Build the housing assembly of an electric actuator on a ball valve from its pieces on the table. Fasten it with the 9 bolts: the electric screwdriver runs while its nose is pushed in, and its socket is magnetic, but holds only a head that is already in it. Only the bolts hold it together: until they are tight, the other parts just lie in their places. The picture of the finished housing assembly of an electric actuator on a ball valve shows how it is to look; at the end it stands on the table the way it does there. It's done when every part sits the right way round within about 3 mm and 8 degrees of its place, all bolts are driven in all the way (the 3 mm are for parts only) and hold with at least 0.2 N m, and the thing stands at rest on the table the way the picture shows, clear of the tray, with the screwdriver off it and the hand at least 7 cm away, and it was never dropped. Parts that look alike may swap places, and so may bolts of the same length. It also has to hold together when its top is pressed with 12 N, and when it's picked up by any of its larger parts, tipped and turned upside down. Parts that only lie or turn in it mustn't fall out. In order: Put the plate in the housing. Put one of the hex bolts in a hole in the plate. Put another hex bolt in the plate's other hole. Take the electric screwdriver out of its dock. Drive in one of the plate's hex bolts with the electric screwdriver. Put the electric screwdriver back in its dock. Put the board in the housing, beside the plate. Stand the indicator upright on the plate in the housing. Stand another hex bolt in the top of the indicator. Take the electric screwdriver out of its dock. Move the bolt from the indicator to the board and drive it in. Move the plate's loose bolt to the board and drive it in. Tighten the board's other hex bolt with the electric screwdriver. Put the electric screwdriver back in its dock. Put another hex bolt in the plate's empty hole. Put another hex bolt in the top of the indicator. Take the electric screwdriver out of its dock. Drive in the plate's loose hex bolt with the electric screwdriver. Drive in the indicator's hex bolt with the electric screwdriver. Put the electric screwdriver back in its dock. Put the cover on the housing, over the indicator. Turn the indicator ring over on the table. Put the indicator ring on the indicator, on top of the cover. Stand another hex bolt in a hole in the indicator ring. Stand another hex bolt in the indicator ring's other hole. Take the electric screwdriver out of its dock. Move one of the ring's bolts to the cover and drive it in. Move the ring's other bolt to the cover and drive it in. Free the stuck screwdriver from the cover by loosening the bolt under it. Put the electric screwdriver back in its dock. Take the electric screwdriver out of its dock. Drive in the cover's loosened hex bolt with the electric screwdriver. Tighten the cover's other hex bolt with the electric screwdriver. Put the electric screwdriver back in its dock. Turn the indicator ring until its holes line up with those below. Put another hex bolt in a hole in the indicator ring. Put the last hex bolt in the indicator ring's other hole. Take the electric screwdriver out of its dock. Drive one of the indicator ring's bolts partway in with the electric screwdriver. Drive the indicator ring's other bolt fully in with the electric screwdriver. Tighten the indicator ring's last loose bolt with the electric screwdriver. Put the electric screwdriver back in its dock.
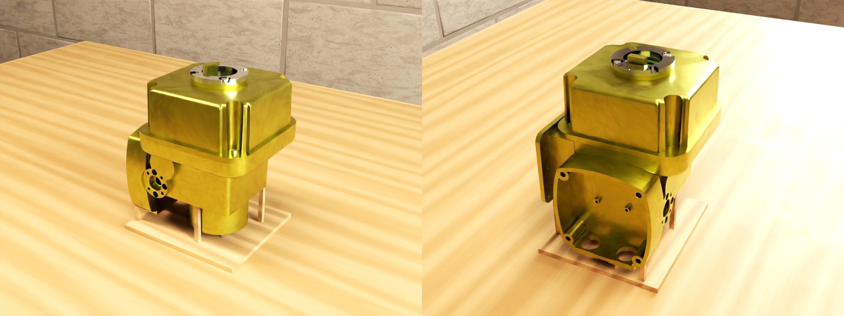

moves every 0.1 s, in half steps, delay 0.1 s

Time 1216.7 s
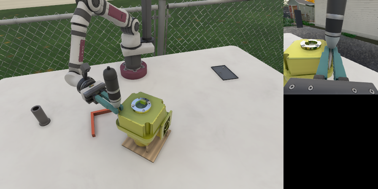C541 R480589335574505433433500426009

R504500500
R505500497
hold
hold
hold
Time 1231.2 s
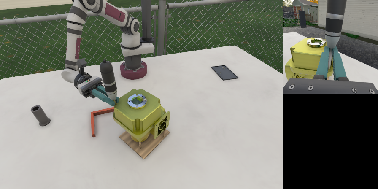C541 R476589345577505437436500423009

hold
hold
hold
hold
hold
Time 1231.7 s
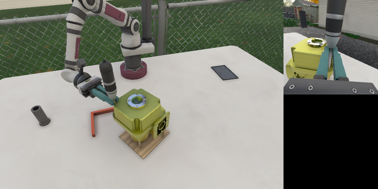C541 R476589345577505436436500423009

hold
hold
hold
hold
hold
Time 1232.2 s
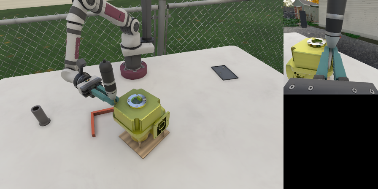C541 R476589345577505436436500423009

hold
hold
hold
hold
R505502509
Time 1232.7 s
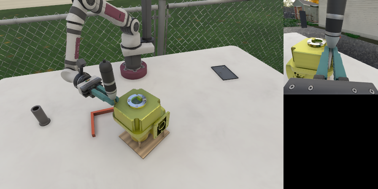C541 R475589345577505436436500423009

R504502512
R502502512
R502504512500494500500
R502504517
R504504516
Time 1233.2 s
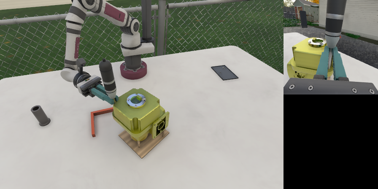C541 R475589347578505437437500422009

R505502513
R504502512501494502500
hold
R505504509
hold
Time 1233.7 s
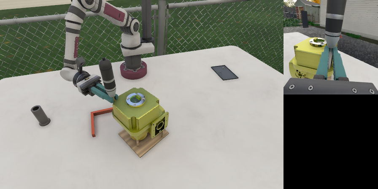C541 R475589348578505438438500422009

hold
hold
hold
hold
hold
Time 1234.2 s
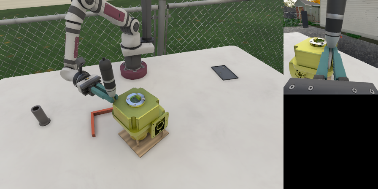C541 R475589348578505438438500422009

hold
hold
hold
hold
hold
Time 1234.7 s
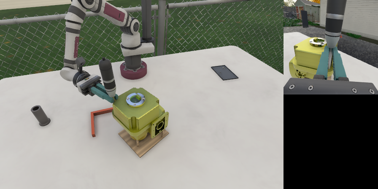C541 R475589348578505438438500422009

R506502506
R507502508
R506502511
R506502515
R502502517500494500500
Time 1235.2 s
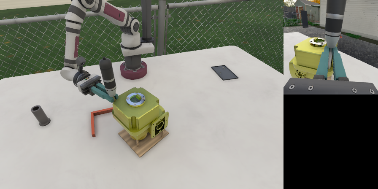C541 R475589349578505438438500422009

R503502514
R504502512
R504502512
hold
hold
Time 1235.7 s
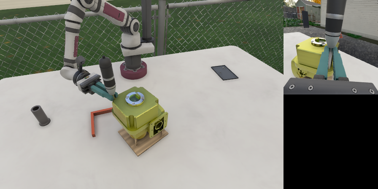C541 R474589351579505439438500421009

hold
hold
hold
hold
hold
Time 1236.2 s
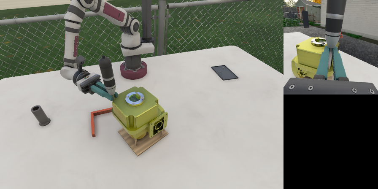C541 R474589351579505439439499421009

hold
hold
hold
hold
hold
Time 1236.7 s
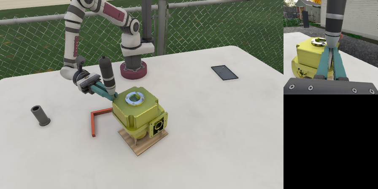C541 R474589351579505439439500421009

hold
R507502508
R506502511499494503500
R505502513
R506504515
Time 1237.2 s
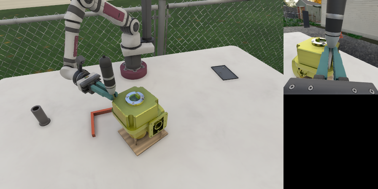C541 R474589351579505439439499420009

R506504515500496500500
R507504512
R506504515
R507504512500494500500
hold
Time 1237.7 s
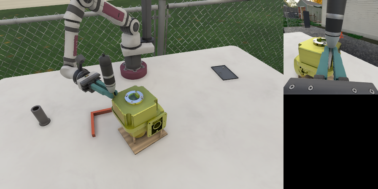C541 R474589354580505440440499420009

hold
hold
hold
hold
hold
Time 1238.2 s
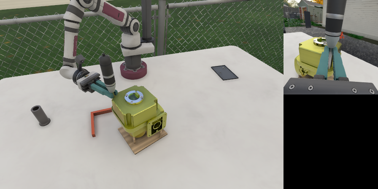C541 R474589354580505441440499420009

hold
hold
hold
hold
hold
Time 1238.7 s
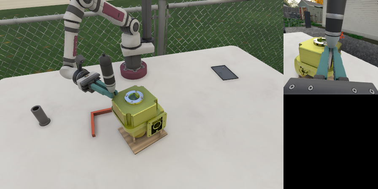C541 R474589354580505441440499420009

hold
hold
hold
hold
hold
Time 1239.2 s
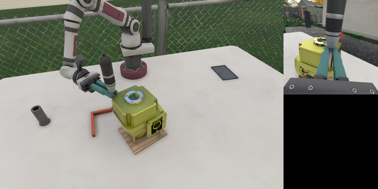C541 R474589354580505441440499420009

hold
hold
hold
hold
R507502505
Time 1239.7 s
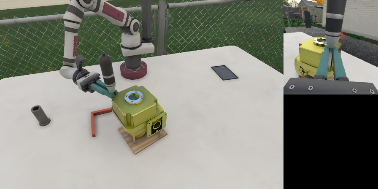C541 R474589354580505441441499420009

hold
hold
hold
hold
hold
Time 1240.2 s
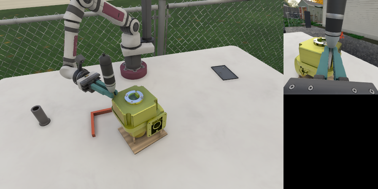C541 R474589354580505441441499420009

hold
hold
hold
hold
hold
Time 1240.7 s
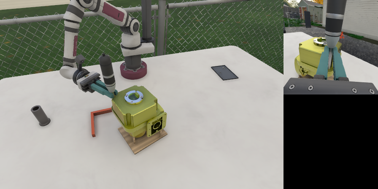C541 R474589354580505441441499420009

hold
hold
hold
hold
hold
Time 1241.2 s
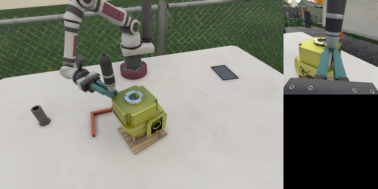C541 R474589354580505441441499420009

hold
hold
hold
hold
hold
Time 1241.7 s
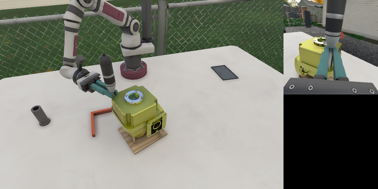C541 R474589354580505441441499420009

hold
hold
hold
hold
hold
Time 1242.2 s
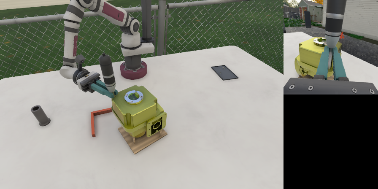C541 R474589354580505441441499420009

hold
hold
hold
hold
hold
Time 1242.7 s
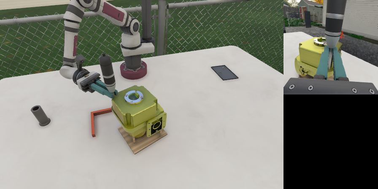C541 R474589354580505441441499420009

hold
hold
hold
hold
R505502502
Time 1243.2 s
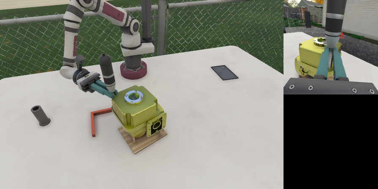C541 R474589354580505441441499419009

R503500501
hold
R502500499
hold
hold
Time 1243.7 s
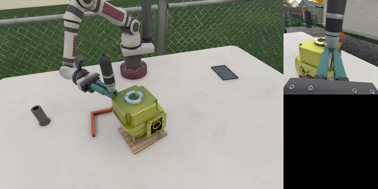C541 R474589354581505442442500419009

hold
hold
hold
hold
R502500499498500501514
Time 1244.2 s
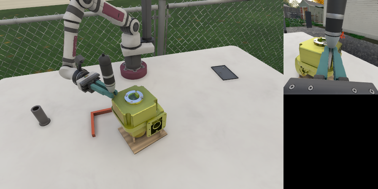C541 R474589354581505442442500419009

R502500499498500501513
hold
hold
hold
hold
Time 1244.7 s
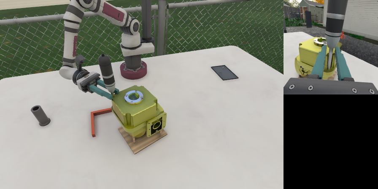C541 R474589354581505442442499419022

hold
hold
hold
hold
hold
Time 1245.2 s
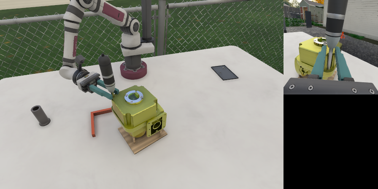C541 R474589354581505442442499419022

hold
hold
hold
hold
hold
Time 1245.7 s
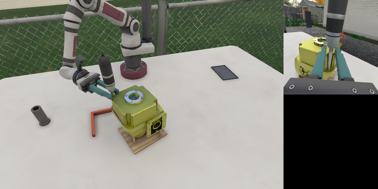C541 R474589354581505442442499419022

hold
hold
hold
hold
hold
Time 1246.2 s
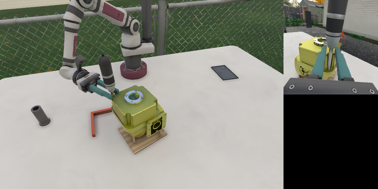C541 R474589354581505442442499419022

hold
hold
hold
hold
hold
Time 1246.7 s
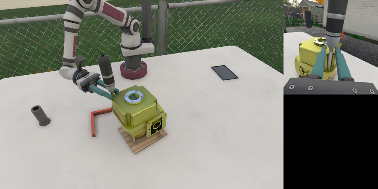C541 R474589354581505442442499419022

hold
hold
hold
hold
hold
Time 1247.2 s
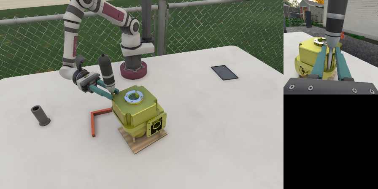C541 R474589354581505442442499419022

hold
hold
hold
hold
hold
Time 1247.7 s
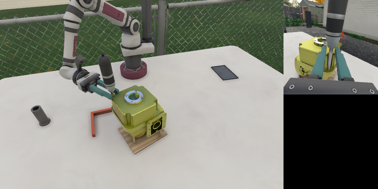C541 R474589354581505442442499419022

hold
hold
hold
hold
hold
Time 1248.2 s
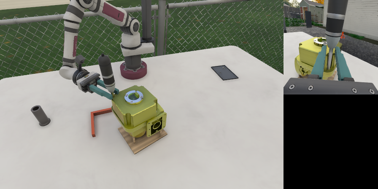C541 R474589354581505442442499419022

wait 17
R498500501
R496500502
R492500507
R489498508
R485498510501500502500
R482498512
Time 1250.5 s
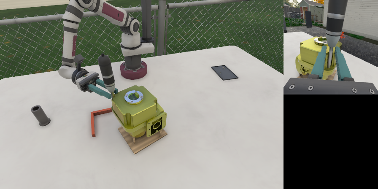C541 R472589355581505442441499419022

R483498511506498506500
R489500508509498513500
R494502506513496520500
R496504502517494527500
R498506501519494531500
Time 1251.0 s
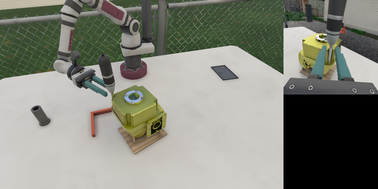C541 R469589357581519444443499418022

R498506501520494532500
R497506499522494532500
R497504499522494532500
R496504502519494531500
R494504501517494527500
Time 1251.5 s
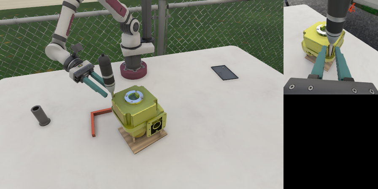C541 R469590358574550455449499414022

R496504500514496522500
R497502499510498515500
hold
hold
hold
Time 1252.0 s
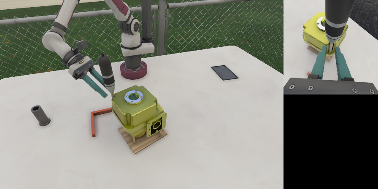C541 R468591358567564462451500413022

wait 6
R500500500501500502494
hold
R502500499
R504500498
R504500495
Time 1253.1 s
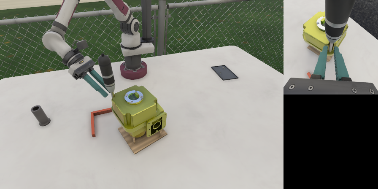C541 R468591358567564463451500413016

R504500495
R507502496
R507502496
R507502496
R506502494
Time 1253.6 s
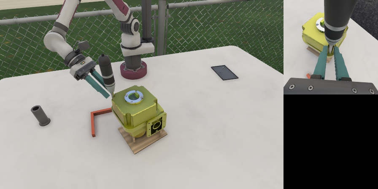C541 R470591356567564463451500413016

R507502496
hold
R502500499
hold
R501500497
